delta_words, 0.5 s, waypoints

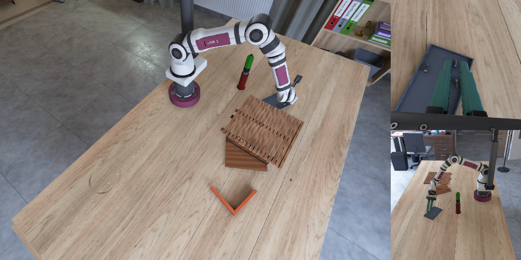R 488 686 590, 52 68 52, 71 0 -71, 13. Camera 725, 0 87 50, 100 0 0

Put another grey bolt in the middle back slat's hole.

R right 9 down 21 away 9 tipaway 0
